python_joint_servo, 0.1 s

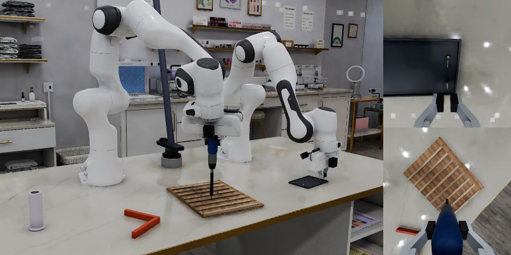R joints 22 6 -3 126 22 58 -126, 531 -150 234, -23 26 -94, 76 65 0, 34. L joints 33 32 -34 135 39 23 -25, 546 421 33, -1 5 -100, -14 99 6, 9. Camera 1574 -922 509, -82 54 -17, 55 84 1
right.servo_j([0.384, 0.102, -0.061, 2.200, 0.387, 1.011, -2.193])
right.gripper.move(0.034)
left.servo_j([0.578, 0.565, -0.586, 2.354, 0.681, 0.398, -0.437])
left.gripper.move(0.009)

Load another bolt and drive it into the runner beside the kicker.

right.servo_j([0.382, 0.109, -0.061, 2.198, 0.388, 1.007, -2.198])
right.gripper.move(0.000)
left.servo_j([0.686, 0.617, -0.662, 2.357, 0.615, 0.386, -0.314])
left.gripper.move(0.010)
